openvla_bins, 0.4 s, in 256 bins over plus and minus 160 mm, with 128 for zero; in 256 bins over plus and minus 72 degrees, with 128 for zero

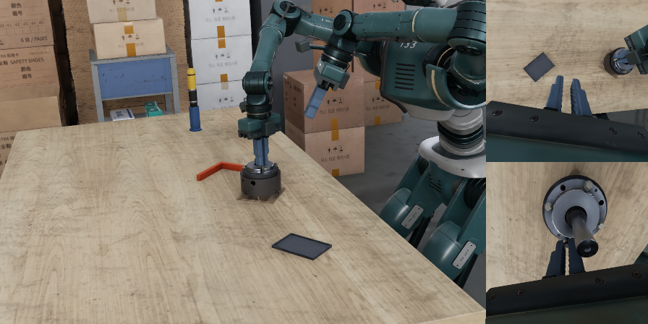R 50 -5 1681, 7 95 31, 77 -25 58, 7. L 154 -116 1442, -38 87 31, 3 -33 94, 14. Base. Camera 660, -6 -94 -32

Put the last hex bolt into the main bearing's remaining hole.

128 133 129 128 128 128 0 128 128 128 128 128 128 32 128 128 128
